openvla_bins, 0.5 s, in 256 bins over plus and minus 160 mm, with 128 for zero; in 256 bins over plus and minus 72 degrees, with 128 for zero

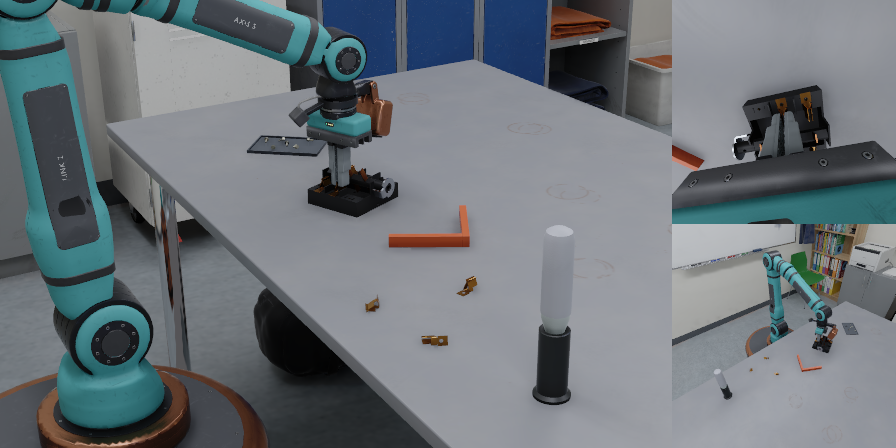R 8 -81 1980, 3 92 40, -77 -23 60, 4. Base. Camera 764, -3 -92 -40

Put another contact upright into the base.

128 128 128 128 128 128 24 128 128 128
